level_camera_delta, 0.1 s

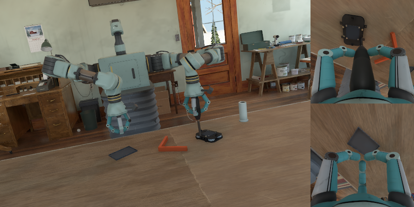R -218 386 1084, 0 100 0, -70 -1 -71, 12, tips 0 -14 133, 12 7 133, -12 7 133. L 140 359 1113, 1 100 0, -28 0 -96, 30, tips 0 22 132, 18 -16 132, -21 -8 132. Base. Camera 1247, -4 24 97, 99 15 0

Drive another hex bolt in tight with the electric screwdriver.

R500500499500500500501t500500500i499500500m500500500 L501515502501501501485t500493496i490512492m514504492 B500500500
